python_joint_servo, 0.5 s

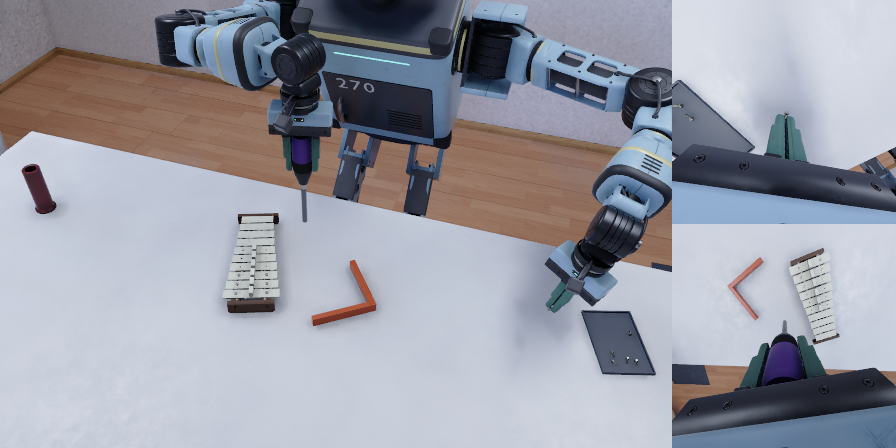R joints 133 17 -84 92 -79 98 -119, 495 -34 269, 4 1 -100, 26 -96 0, 38. L joints 130 72 -118 87 109 -69 158, 490 475 58, 0 -24 -97, -50 -84 21, 2. Torso joints 373. Base. Camera 1372 341 965, -70 -25 -67, -33 94 0
right.servo_j([2.316, 0.305, -1.468, 1.612, -1.380, 1.706, -2.078])
right.gripper.move(0.038)
left.servo_j([2.270, 1.262, -2.063, 1.514, 1.899, -1.211, 2.757])
left.gripper.move(0.002)
torso.move(0.373)
base.move(0.000, 0.000, 0.000)

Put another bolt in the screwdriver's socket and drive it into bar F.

right.servo_j([2.320, 0.305, -1.465, 1.611, -1.377, 1.709, -2.078])
right.gripper.move(0.001)
left.servo_j([2.175, 1.207, -1.989, 1.659, 2.139, -1.055, 2.563])
left.gripper.move(0.000)
